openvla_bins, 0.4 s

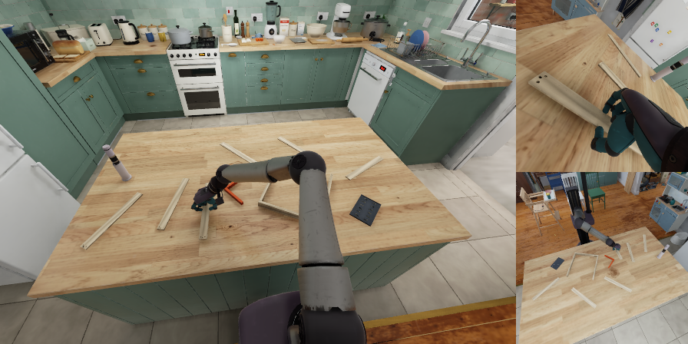R -236 174 912, 0 71 71, -99 8 -8, 17, tips 17 25 107, 18 67 108, 6 45 63, -10 43 56, -22 41 51. Base. Camera 790, 0 -70 -71

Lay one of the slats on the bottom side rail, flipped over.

157 102 123 128 151 150 3 128 128 128 128 128 128 128 128 128 128 128 128 128 128 128 128 128 128
